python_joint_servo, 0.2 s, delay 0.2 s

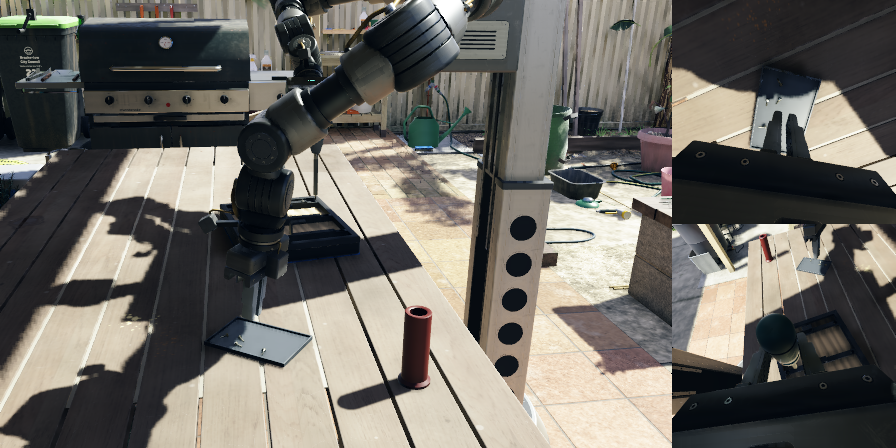R joints 81 29 -110 125 -23 -12 -108, 352 25 259, -10 76 -64, 99 14 0, 36. L joints 63 62 -99 78 -47 -2 -105, 472 522 59, 13 -9 -99, -49 -87 1, 8. Torso joints 849. Base. Camera 408 1458 543, -7 -94 -34, -100 7 2
right.servo_j([1.405, 0.498, -1.919, 2.188, -0.395, -0.202, -1.884])
right.gripper.move(0.036)
left.servo_j([1.094, 1.086, -1.725, 1.355, -0.813, -0.042, -1.838])
left.gripper.move(0.008)
torso.move(0.849)
base.move(0.000, 0.000, 0.000)

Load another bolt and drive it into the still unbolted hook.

right.servo_j([1.355, 0.495, -1.948, 2.145, -0.360, -0.204, -1.954])
right.gripper.move(0.026)
left.servo_j([1.139, 0.942, -1.776, 1.099, -0.956, 0.017, -1.890])
left.gripper.move(0.009)
